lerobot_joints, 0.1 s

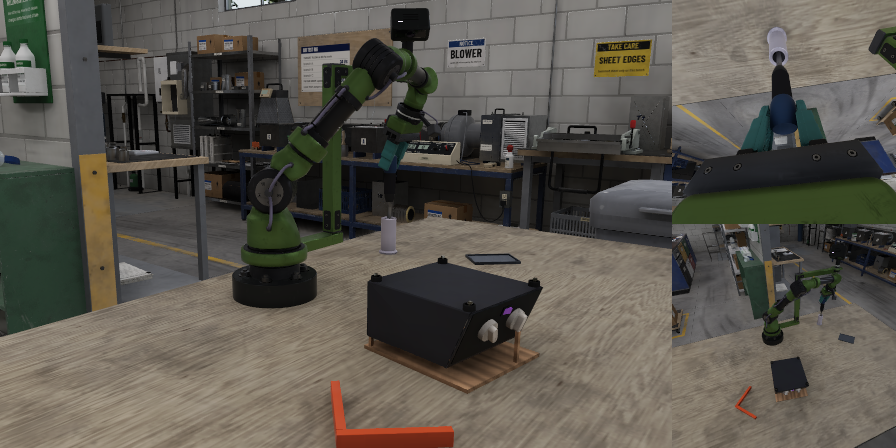R joints -36 39 71 86 -40 91 -106, -23 434 232, -40 -2 -91, 5 -100 0, 34. Camera 821 -805 378, -62 76 -20, 77 64 0
{"j1.pos": -35.9, "j2.pos": 38.6, "j3.pos": 71.2, "j4.pos": 85.6, "j5.pos": -39.9, "j6.pos": 90.9, "j7.pos": -105.8, "grip.pos": 36}

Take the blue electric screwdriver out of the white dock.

{"j1.pos": -36.7, "j2.pos": 36.7, "j3.pos": 71.4, "j4.pos": 79.7, "j5.pos": -41.4, "j6.pos": 99.0, "j7.pos": -109.5, "grip.pos": 1}
